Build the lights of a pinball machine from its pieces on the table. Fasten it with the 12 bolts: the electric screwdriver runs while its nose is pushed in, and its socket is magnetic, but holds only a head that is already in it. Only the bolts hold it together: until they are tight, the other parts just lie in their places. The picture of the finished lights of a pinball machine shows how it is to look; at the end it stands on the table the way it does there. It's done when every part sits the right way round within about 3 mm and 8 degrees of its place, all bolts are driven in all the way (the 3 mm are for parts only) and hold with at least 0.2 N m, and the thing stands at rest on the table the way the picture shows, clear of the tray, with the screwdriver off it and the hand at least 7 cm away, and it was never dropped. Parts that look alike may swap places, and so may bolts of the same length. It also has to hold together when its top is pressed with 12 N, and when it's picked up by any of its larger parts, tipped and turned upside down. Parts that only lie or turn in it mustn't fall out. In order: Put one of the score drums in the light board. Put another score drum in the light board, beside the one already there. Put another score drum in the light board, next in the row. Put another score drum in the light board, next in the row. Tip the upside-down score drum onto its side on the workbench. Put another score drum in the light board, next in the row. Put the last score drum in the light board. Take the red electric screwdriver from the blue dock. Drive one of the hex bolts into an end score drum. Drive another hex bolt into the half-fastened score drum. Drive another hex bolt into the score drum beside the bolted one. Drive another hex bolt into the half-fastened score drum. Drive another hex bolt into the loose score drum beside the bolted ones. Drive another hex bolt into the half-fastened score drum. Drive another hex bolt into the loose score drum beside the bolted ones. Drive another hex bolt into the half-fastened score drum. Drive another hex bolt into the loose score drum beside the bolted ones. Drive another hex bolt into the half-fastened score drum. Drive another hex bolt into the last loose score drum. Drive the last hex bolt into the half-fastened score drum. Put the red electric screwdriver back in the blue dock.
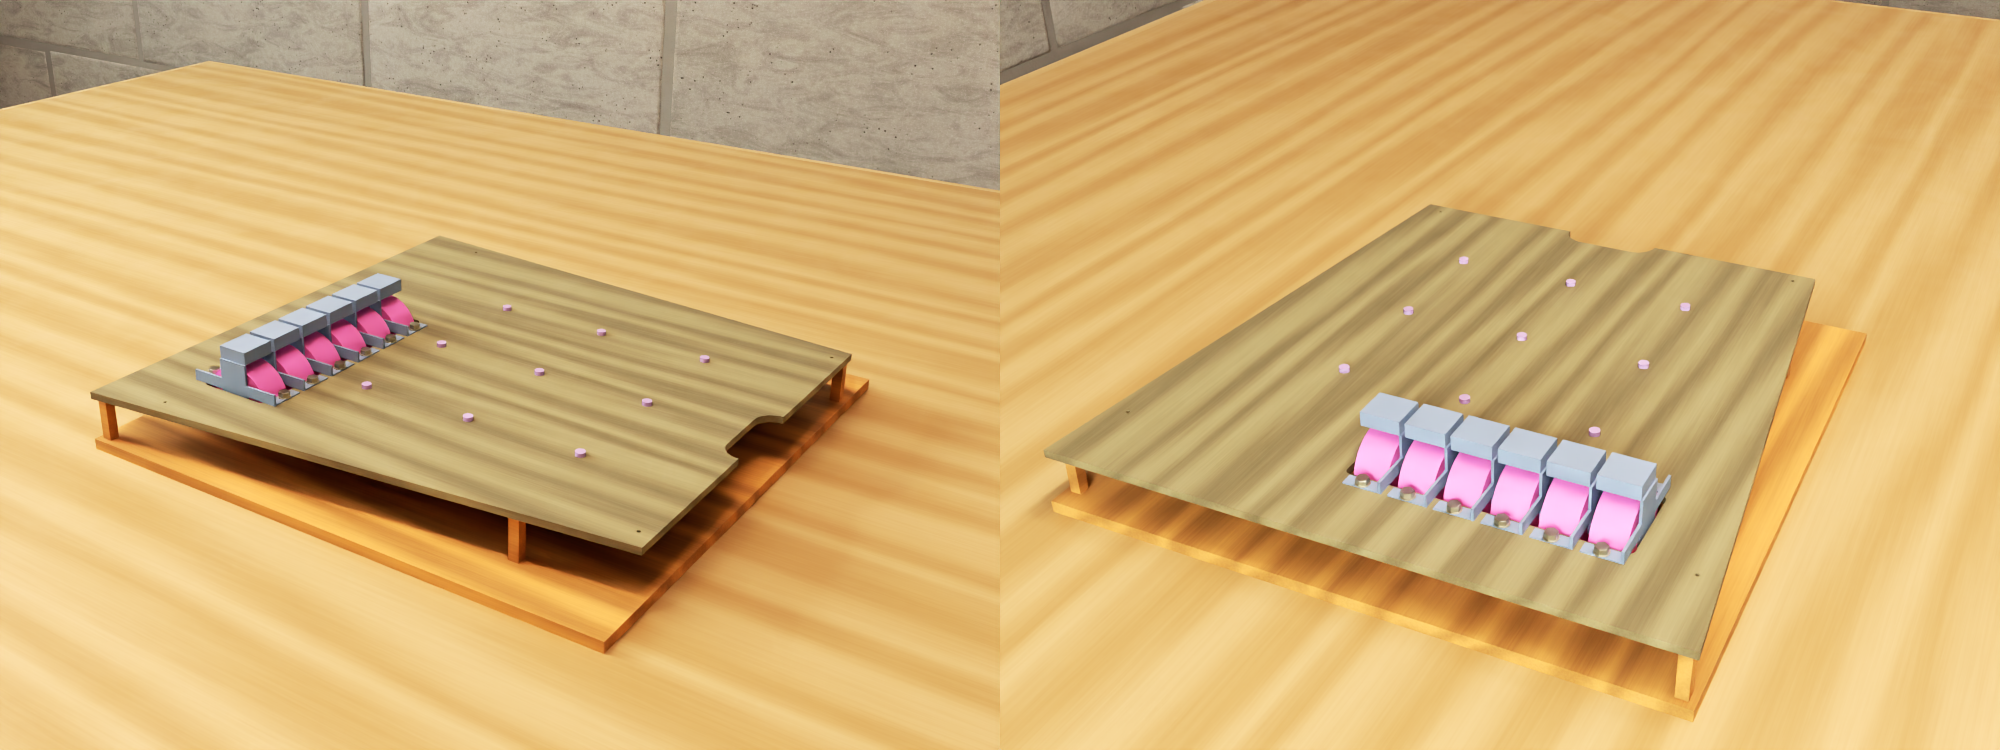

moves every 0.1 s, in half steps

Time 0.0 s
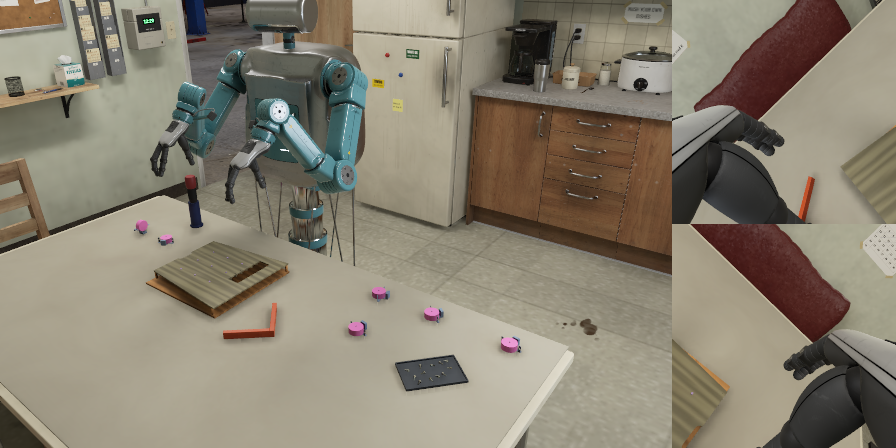C525 R374645661500600500437500423096t515488623i521606624m504606625e376647731 L436644606500600500563501577096t515512623i521394624m504394625e496649642

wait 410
Lm500503500
Li498500500m500520498
Li496500500m500547483
Li495500500m502556459
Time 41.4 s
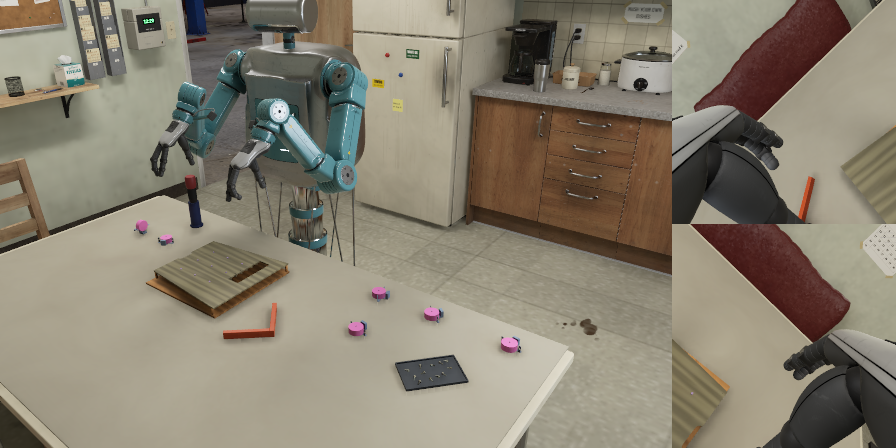C525 R374645661500600500437500423096t515488623i521606624m504606625e376647731 L436644606500600500563501577085t515512623i518395624m504429616e496649642

Lm502540454
Li498500500m502516467
hold
hold
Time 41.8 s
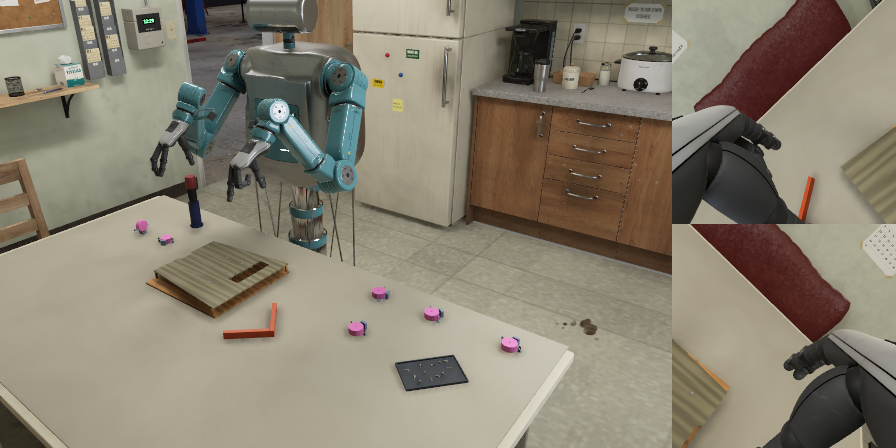C525 R374645661500600500437500423096t515488623i521606624m504606625e376647731 L436644606500600499563501577072t515512623i516395624m506457575e496649642

hold
Lm500500499
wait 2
Ri499500500m500492500
Ri497500500m500470494
Ri495500500m501447474
Ri495500500m502449453
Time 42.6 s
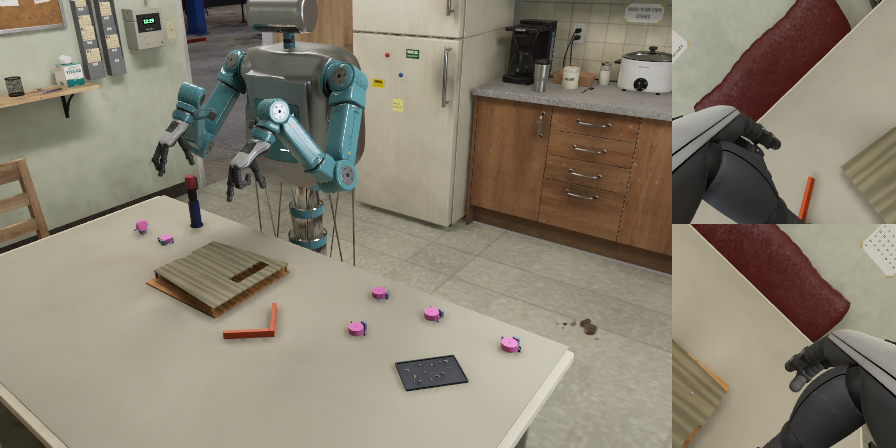C525 R374645661500600500437500423087t515488623i518605624m505574618e376647731 L436644606500600500563501577072t515512623i516394624m506457574e496649642

Rm502470457
Rm501490475
Rm501498491
hold
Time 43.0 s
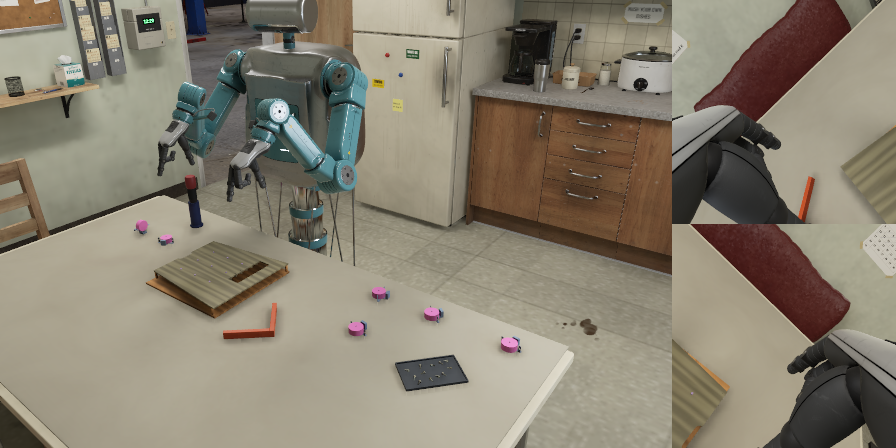C525 R374645661500600500437500423072t515488623i515605624m506544575e376647731 L436644606500600500563501577072t515512623i516394624m506457574e496649642

Rm500500499
hold
hold
R500510500 L500510500
R500526500e490522500 L500526500e501524496
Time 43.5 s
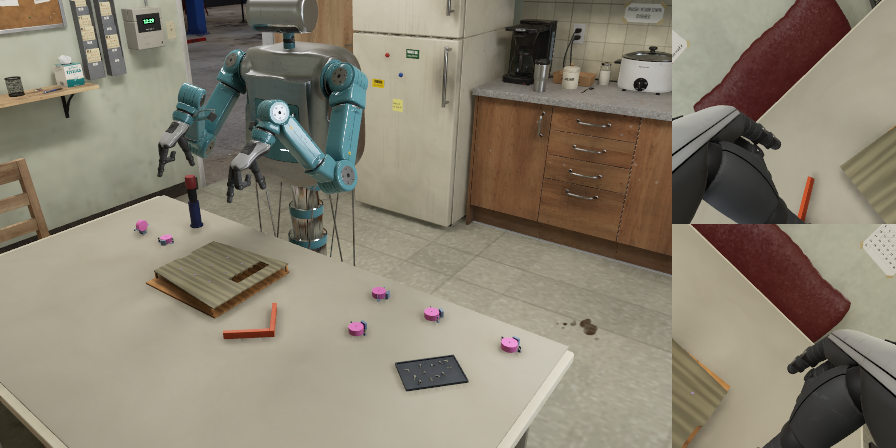C525 R374646661500600500437500423072t515488623i515605624m506544574e376647731 L436645606500600499563501577072t515512623i516394624m506457574e496649643

R500542500e473534498 L500542500e498544490
R498552498e461542496 L498552498e496558487
R498556498e457542497 L498556498e496562487
R500556500e457544495 L500556500500500500500e495564485
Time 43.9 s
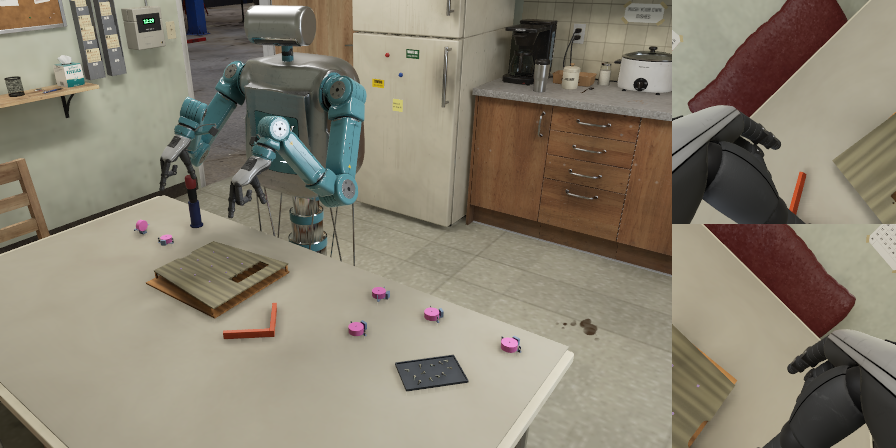C525 R374658661500600500437500423072t515488623i515605624m506544574e370655732 L435657606500600500564500577072t515512623i516394624m506457574e496660642

R500550502e458542491 L502552502e495562481
R500540500e461536488 L502540500e494554479
R500524500e469524487 L500524500e492538479
hold
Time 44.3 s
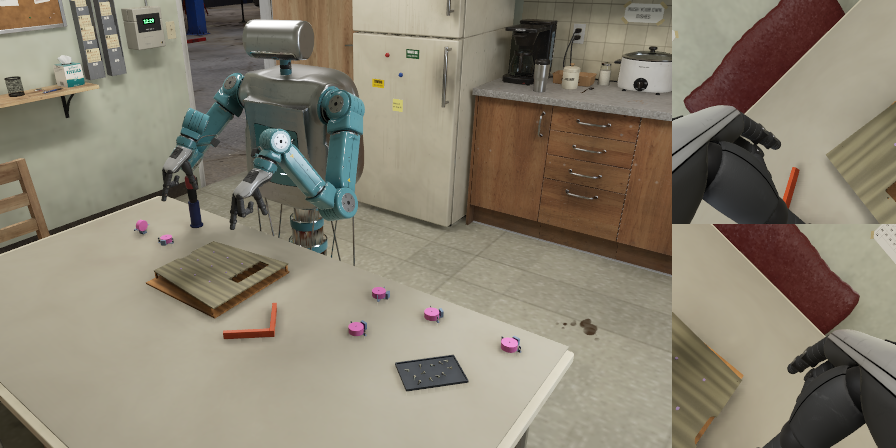C525 R374665661500600500437500423072t515488623i515605624m506544574e363661732 L436664606500600500563500577072t515512623i516394624m506457574e496669640

hold
L502496502
L502502502
hold
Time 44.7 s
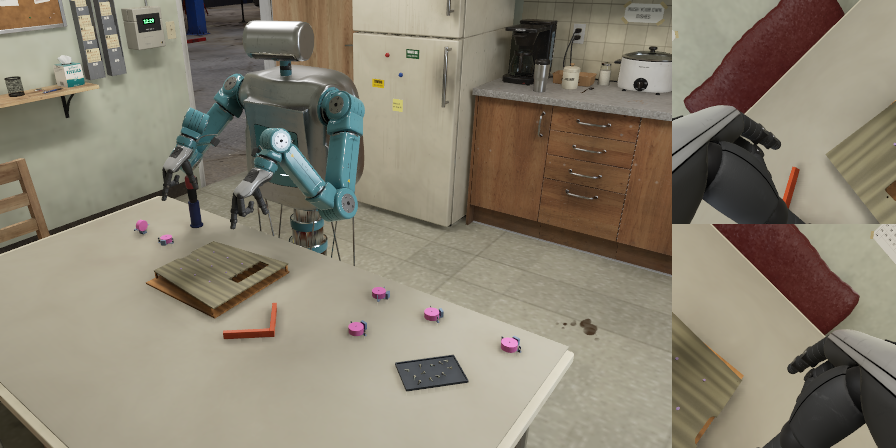C525 R374665661500600500437500423072t515488623i515605624m506544574e363661731 L436664606500600500563500577072t515512623i516394624m506457574e496670639

R500502500
hold
hold
hold
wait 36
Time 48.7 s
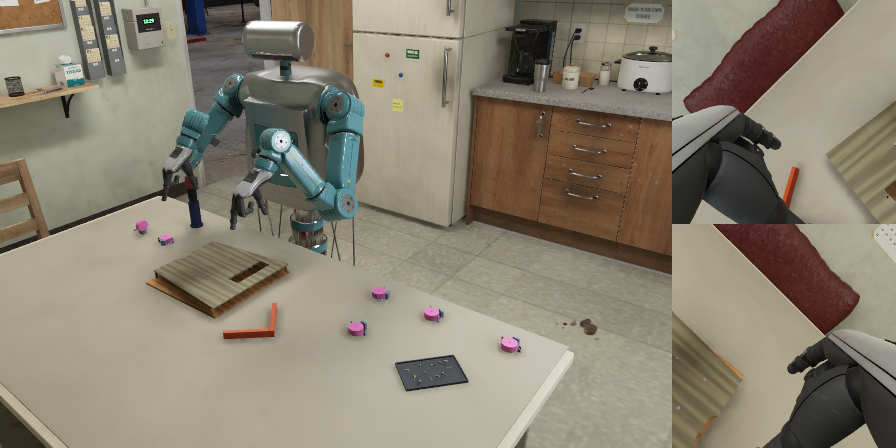C525 R374665661500600500437500423072t515488623i515605624m506544574e363661731 L436664606500600500563500577072t515512623i516394624m506457574e496670639

L501502504498504502500t500496501i499504501
L501508516495516505500t500490501i499509501
L504512526491528506500t500489501i500511501
L505514532487534506500t500487500i500513500
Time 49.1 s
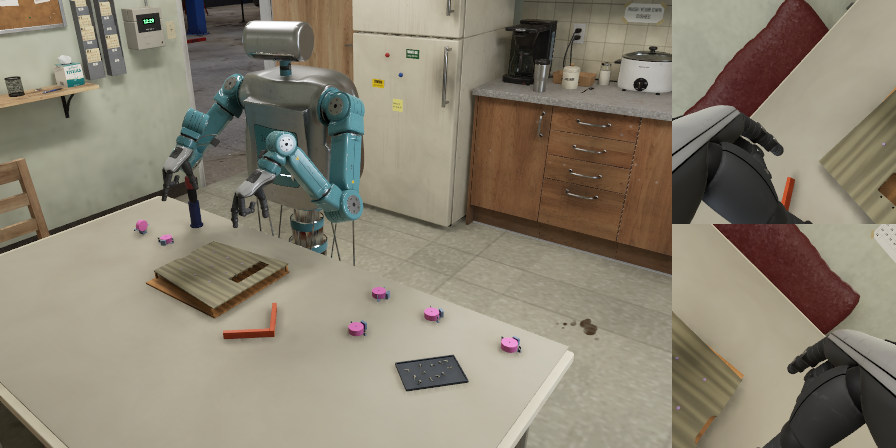C525 R374665661500600500437500423072t515488623i515605624m506544574e363661731 L436665609496600495574506567056t515502624i515405625m506457574e500672642

L506516534487534508500t500488500i500513500
L506518534489534508500t500487500i500513500
L506518534489534508500t500486500i500513500
L505518532487536508500t500488500i500512500
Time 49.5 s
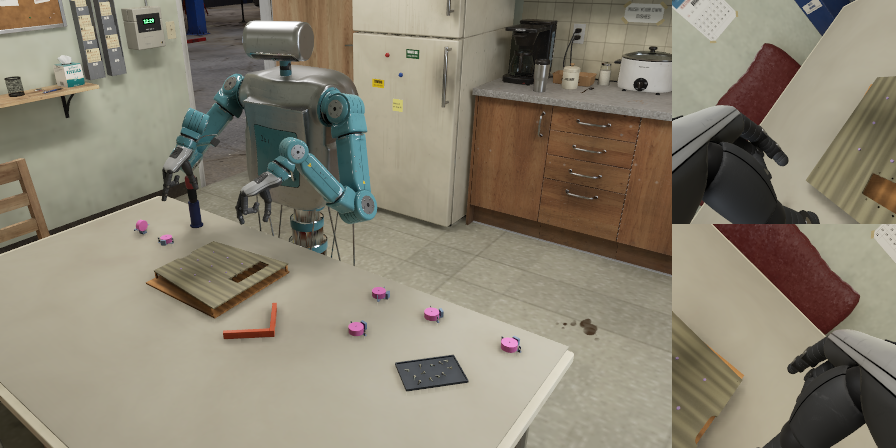C525 R374665661500600500437500423072t515488623i515605624m506544574e363661731 L437669616488598487587517546032t515486624i515422625m506457574e510676648

L505518532487536508500t500490500i500505500
L505516532489534508500t500497500i500505500
L505516532489534508500t500498500
L505518532489534508500t500501500i500501500
